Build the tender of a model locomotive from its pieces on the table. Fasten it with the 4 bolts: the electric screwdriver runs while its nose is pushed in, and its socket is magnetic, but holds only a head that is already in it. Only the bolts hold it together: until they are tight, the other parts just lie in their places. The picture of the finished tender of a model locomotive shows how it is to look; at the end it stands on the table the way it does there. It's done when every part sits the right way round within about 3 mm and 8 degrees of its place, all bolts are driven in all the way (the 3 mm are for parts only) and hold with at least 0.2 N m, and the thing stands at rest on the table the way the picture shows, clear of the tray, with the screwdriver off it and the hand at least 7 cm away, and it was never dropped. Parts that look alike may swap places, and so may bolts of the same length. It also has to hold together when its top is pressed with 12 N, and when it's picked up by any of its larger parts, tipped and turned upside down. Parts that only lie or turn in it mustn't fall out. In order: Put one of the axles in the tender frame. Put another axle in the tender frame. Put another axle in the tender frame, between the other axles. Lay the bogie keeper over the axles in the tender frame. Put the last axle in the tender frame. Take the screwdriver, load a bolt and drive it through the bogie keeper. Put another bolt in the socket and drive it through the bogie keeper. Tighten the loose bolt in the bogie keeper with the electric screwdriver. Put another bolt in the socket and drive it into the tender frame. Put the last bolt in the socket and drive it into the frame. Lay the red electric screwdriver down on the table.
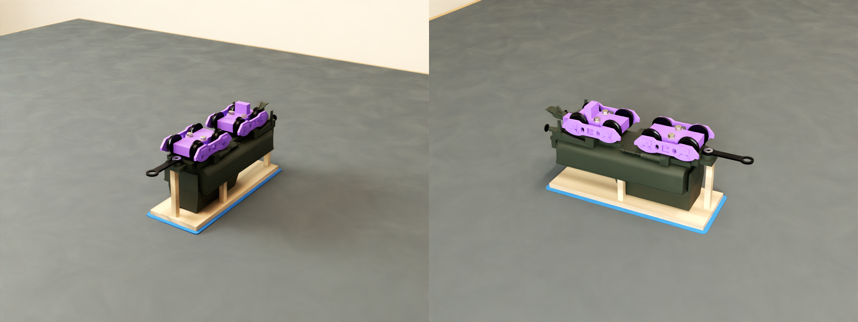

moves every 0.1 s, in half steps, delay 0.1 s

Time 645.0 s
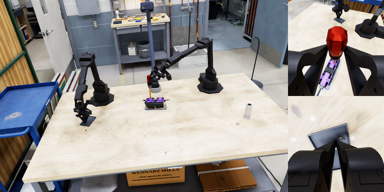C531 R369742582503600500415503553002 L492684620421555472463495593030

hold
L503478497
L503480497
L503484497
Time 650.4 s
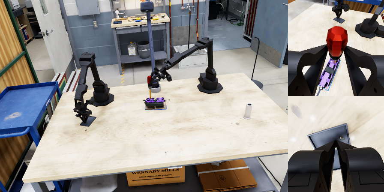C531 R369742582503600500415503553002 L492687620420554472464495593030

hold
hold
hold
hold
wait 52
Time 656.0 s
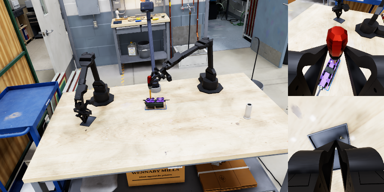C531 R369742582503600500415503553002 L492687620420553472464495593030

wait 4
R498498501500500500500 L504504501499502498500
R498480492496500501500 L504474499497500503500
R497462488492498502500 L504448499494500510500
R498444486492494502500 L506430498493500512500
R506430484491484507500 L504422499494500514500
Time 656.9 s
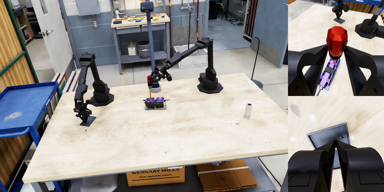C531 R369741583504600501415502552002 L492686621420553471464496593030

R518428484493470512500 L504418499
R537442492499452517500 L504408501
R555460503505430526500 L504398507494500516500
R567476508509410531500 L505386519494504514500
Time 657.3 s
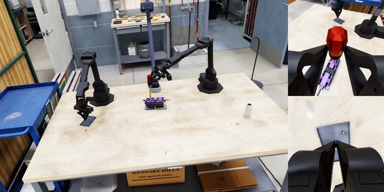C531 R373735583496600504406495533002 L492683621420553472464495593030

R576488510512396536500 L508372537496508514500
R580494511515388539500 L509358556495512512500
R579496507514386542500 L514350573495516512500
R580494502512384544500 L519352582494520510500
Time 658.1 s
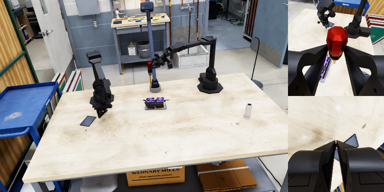C531 R396733584457589488439461431002 L494665636418555484478495597030

R609472496500386550500 L519444532
R615468501498388551500 L514456519
R623464507493390550500 L510466512496502509500
R629462514491392548500 L506470507498500509500
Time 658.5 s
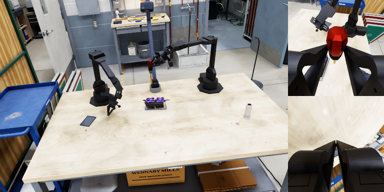C531 R415728584452575455509453412002 L495664640418556487481495598030

R633462523486396547500
R634462533484402546500 L506466507498500509500
R632462542481408543500
R631462550480412539500
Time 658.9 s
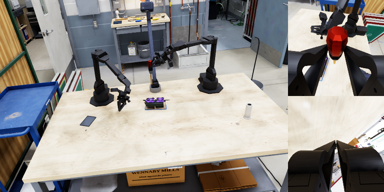C531 R432723587465562430557455431002 L495664640418556487481494598030

R626464558479414537500
R621466568476418534500
R617468575476422532500
R613470583473424530500
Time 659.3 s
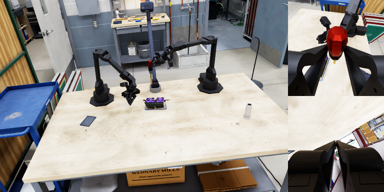C531 R454718598494548412590465475002 L495664640418556487481494598030

R608470590473428528500
R602470598472430525500
R598468603471432523500
R593470609469434521500
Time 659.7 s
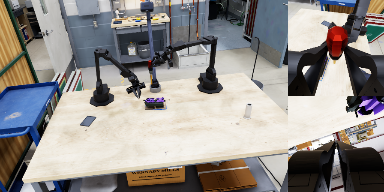C531 R468714610519538409597476510002 L495664640418556487481494598030

R586470615468434519500
R578472615469438515500
R569472611470442513500
R563474597474450510500
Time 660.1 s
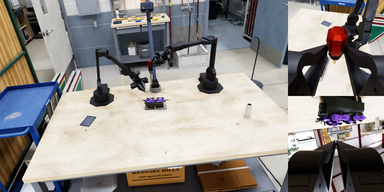C531 R482709629549526417587491548002 L495664640418556487481494598030

R557478575479460506500
R553482547486470502500
R547488518
R539490497
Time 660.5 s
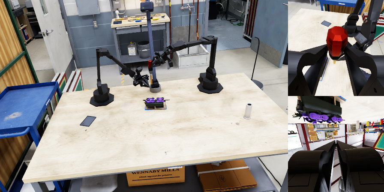C531 R490707638563520425577499564002 L495664640418556487481494598030

R530494487
R521494486
R512490492
R507488496
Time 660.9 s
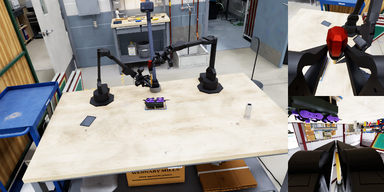C531 R492707636564520425576499565002 L495664640418556487481494598030

hold
hold
hold
hold
hold
hold
hold
hold
hold
hold
hold
hold
hold
hold
hold
R504486501499500496500
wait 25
L505466503
R502486499 L505468503
L504472501
L502476501
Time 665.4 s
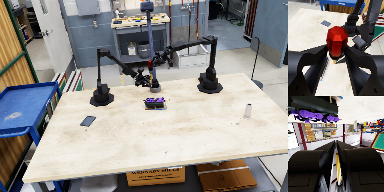C531 R492707636564520426576499565002 L495664640418556487481494598030

L502480499
L504484499
L504488499
L504490499
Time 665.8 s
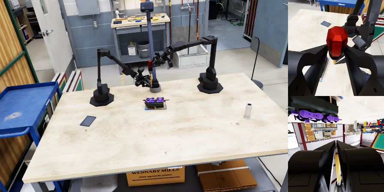C531 R492707636564520426576499565002 L495665640417555487481494598030

L504488499
L504488499
hold
R504484499 L503484497
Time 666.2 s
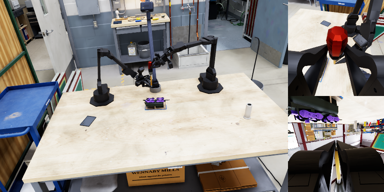C531 R492707636564520425576499565002 L495667640417555487481494598030

R504482501498498494500 L504484499497500505500
R506478500496498495500 L504488499497500503500
R507476502
R509476502 L506490498498500501500
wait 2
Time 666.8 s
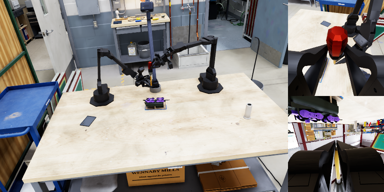C531 R492707636564520425576500565002 L495667640417554487481494598030

hold
hold
hold
hold
hold
hold
L504490499
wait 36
L504488501
R509474502496498493500 L505480503497500503500
L507478502
R508474500
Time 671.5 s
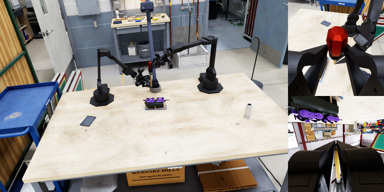C531 R493707636564520425576500565002 L495667640417555487481495598030

L506478500
R508474498 L508478498
R506476498496500493500
R506476498 L510478497497500503500
R506476498 L510480497
L509480495
R505476496
hold
L507480496497500503500
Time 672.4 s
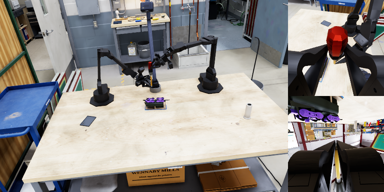C531 R493707636564519425576501565002 L495667640417555487481495598030

hold
hold
hold
hold
L508480498
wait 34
R504478499 L508482498
R509474502496498493500 L506488500498500501500
R511468503493496491500 L506494500
R513466503 L507496502
R511464503491496490500 L507496502498502499500
R513460503491496490500 L505498505
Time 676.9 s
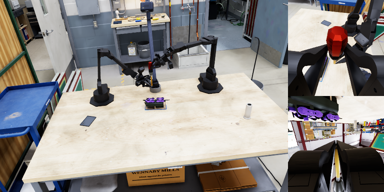C531 R493707636564518426576501565002 L495667640418555487481495598030

R513456503488496489500 L504500505499502498500
R513456503 L502502508
L501502510501502498500
R513458503491496490504
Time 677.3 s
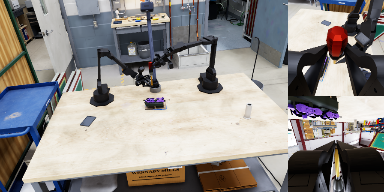C531 R493706635565516425575502566002 L495667640418555487481496598030

hold
hold
R511462501 L498504509504502499500
R508466500495498491500 L498500509
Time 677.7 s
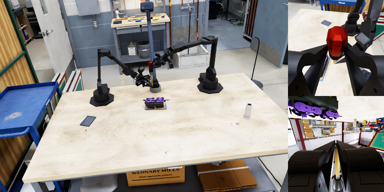C531 R494706636565516426575502566003 L496667640418555486481496598030

R506470500497500490500 L496496509504500501500
R504474499500500492500 L496494509505500503500
R504478499 L496492507
R503478497500500494500 L496492509
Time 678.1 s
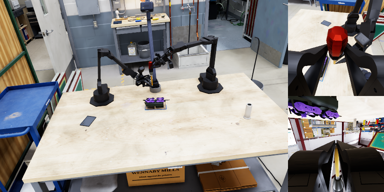C531 R494706636565516426575502566002 L496667640418555487482496598030

hold
hold
hold
R503474497
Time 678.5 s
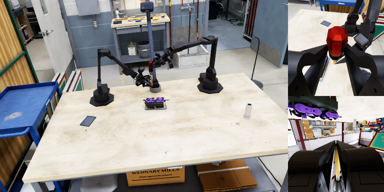C531 R494706636565517426575502566002 L495666640417555487482496598030

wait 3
R503474497498500492514
hold
L496492507503500503500
hold
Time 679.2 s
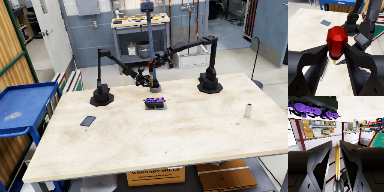C531 R494706636565516426575502566016 L495667641418556488482495598030

L499484504
R501482498500502494500 L501476502498500507500
R502486499501502496500 L502464501
R504488499 L504450499494500510500
R504490499501500498500 L506438498
L506432498
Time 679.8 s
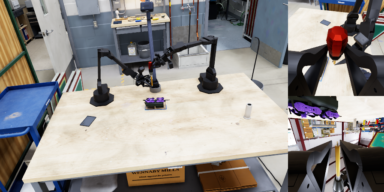C531 R494706636565516426575502566016 L495667641418556488482495598030

L506434500
R504488499501500496500 L506440500
L506444500
hold
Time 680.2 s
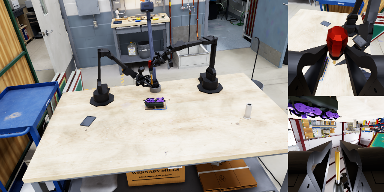C531 R494706635565516426575502566016 L495664641418556488482495598030

R504488501
hold
hold
hold
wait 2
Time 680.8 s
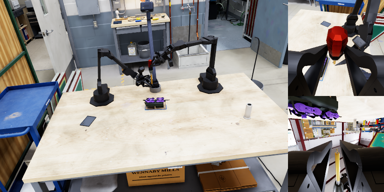C531 R494706635565516426575502566016 L495663641418556488482495598030

hold
hold
hold
hold
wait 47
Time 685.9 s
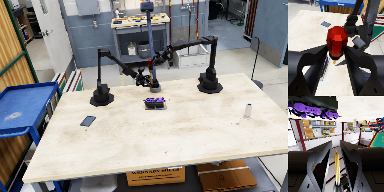C531 R494706635565516426575502566016 L495663640418555487482496598030

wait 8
R499484502 L505464503
R491478507500500494500 L499468504498500507500
R482474516500500492500 L499462502500500506500
R472472527 L499452498
R461468525503504487500 L506440492498496507500
R455470517508510485500 L515434481498492509500
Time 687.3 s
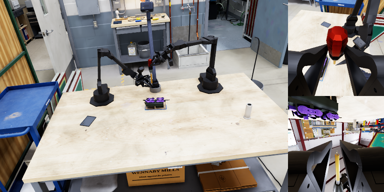C531 R491706638565516426575502566016 L495661641418555488482495598030

R452472493516520477500 L528448465497486511500
R452470464524532468504 L540468449497480511500
R449472431532546460500 L552490433497476511500
R443474402536556452500 L564510424497472511500
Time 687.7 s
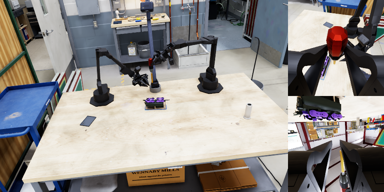C531 R486705638560517422580493559018 L497660637418556484477495597030

R436476385539564445500 L566520423495472512500
R430476378539570439500 L564524432495474512500
R422478379536574436500 L556518447494478510500
R414480381533576433500 L547510462494482510500
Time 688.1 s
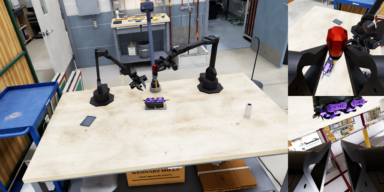C531 R475706620534524409589460522020 L505671624422556472463494593030

R406482389530578431500 L534502474496488509500
R400488397527580428500 L522498483496492507500
R396492405524582425500 L512488490
R390496413520586424500 L507478496496498507500
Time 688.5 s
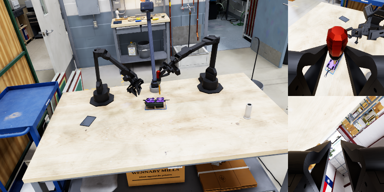C531 R462708605507533406575436483020 L509677620424556468457494590030

R388498419515590421500
R384502427511594420505 L506472498
R384502435504596420500
R382502444501598421500
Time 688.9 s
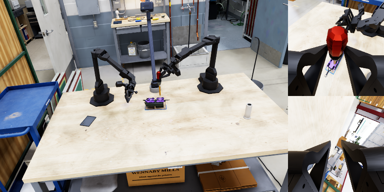C531 R445711592478546414530419449025 L510678619424556467457494590030

R383500454495600423500
R385500462491602426500
R390502471486604427500
R393504476482606430503
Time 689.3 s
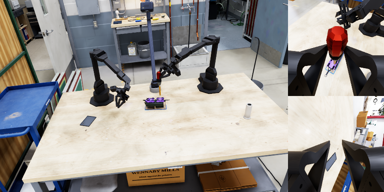C531 R424716584454561436462421452025 L510679619424556467457494590030

R401506482479608433500
R407504487478608436497
R412502491474610439500
R417500494471610442500
